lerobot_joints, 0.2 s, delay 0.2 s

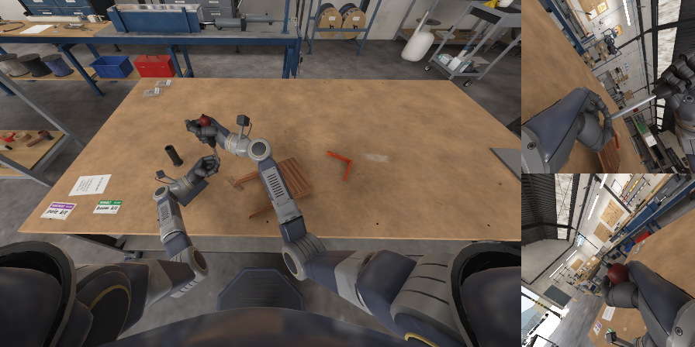R joints -39 33 14 78 63 -44 24, 504 227 343, -23 97 -1, 97 23 6, 0, tips 35 65 101, 20 39 67, 5 38 67, -9 33 63, -22 32 60. L joints 0 18 36 59 90 -87 -10, 521 153 168, -1 -98 20, -100 1 1, 0, tips 18 -41 106, 19 -53 108, 7 -45 63, -10 -43 56, -22 -42 51. Torso joints 608. Base. Head 0 55. Camera 106 1 698, 57 0 -82, 0 -100 0
{"right_j1.pos": -39.5, "right_j2.pos": 32.5, "right_j3.pos": 14.0, "right_j4.pos": 78.2, "right_j5.pos": 63.1, "right_j6.pos": -44.2, "right_j7.pos": 23.8, "right_grip.pos": 0, "right_thumb_x.pos": 34.5, "right_thumb_y.pos": 65.4, "right_thumb_z.pos": 101.5, "right_index_x.pos": 20.2, "right_index_y.pos": 39.3, "right_index_z.pos": 66.6, "right_middle_x.pos": 5.4, "right_middle_y.pos": 37.8, "right_middle_z.pos": 66.7, "right_ring_x.pos": -8.7, "right_ring_y.pos": 33.2, "right_ring_z.pos": 62.8, "right_little_x.pos": -21.8, "right_little_y.pos": 31.5, "right_little_z.pos": 59.8, "left_j1.pos": -0.2, "left_j2.pos": 18.0, "left_j3.pos": 35.7, "left_j4.pos": 59.2, "left_j5.pos": 89.6, "left_j6.pos": -86.7, "left_j7.pos": -9.5, "left_grip.pos": 0, "left_thumb_x.pos": 17.6, "left_thumb_y.pos": -41.0, "left_thumb_z.pos": 106.0, "left_index_x.pos": 19.3, "left_index_y.pos": -53.0, "left_index_z.pos": 107.6, "left_middle_x.pos": 6.9, "left_middle_y.pos": -44.5, "left_middle_z.pos": 62.7, "left_ring_x.pos": -9.9, "left_ring_y.pos": -43.3, "left_ring_z.pos": 55.9, "left_little_x.pos": -22.3, "left_little_y.pos": -41.7, "left_little_z.pos": 50.5, "t1.pos": 607.8, "forward.pos": 0.0, "left.pos": 0.0, "turn_left.pos": 0.0, "pan.pos": -0.1, "tilt.pos": 54.9}

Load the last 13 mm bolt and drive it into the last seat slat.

{"right_j1.pos": -39.5, "right_j2.pos": 32.4, "right_j3.pos": 14.2, "right_j4.pos": 78.6, "right_j5.pos": 63.6, "right_j6.pos": -44.3, "right_j7.pos": 24.2, "right_grip.pos": 0, "right_thumb_x.pos": 33.8, "right_thumb_y.pos": 67.2, "right_thumb_z.pos": 100.1, "right_index_x.pos": 21.1, "right_index_y.pos": 46.3, "right_index_z.pos": 56.6, "right_middle_x.pos": 5.5, "right_middle_y.pos": 43.9, "right_middle_z.pos": 57.7, "right_ring_x.pos": -10.7, "right_ring_y.pos": 41.2, "right_ring_z.pos": 54.8, "right_little_x.pos": -22.5, "right_little_y.pos": 41.8, "right_little_z.pos": 48.1, "left_j1.pos": -0.4, "left_j2.pos": 17.9, "left_j3.pos": 35.6, "left_j4.pos": 59.7, "left_j5.pos": 89.7, "left_j6.pos": -86.5, "left_j7.pos": -9.3, "left_grip.pos": 1, "left_thumb_x.pos": 20.5, "left_thumb_y.pos": -56.2, "left_thumb_z.pos": 95.0, "left_index_x.pos": 22.3, "left_index_y.pos": -39.3, "left_index_z.pos": 97.1, "left_middle_x.pos": 6.8, "left_middle_y.pos": -44.4, "left_middle_z.pos": 63.5, "left_ring_x.pos": -10.0, "left_ring_y.pos": -43.4, "left_ring_z.pos": 55.8, "left_little_x.pos": -21.3, "left_little_y.pos": -41.3, "left_little_z.pos": 51.0, "t1.pos": 607.9, "forward.pos": 0.0, "left.pos": 0.0, "turn_left.pos": 0.0, "pan.pos": -0.1, "tilt.pos": 54.9}
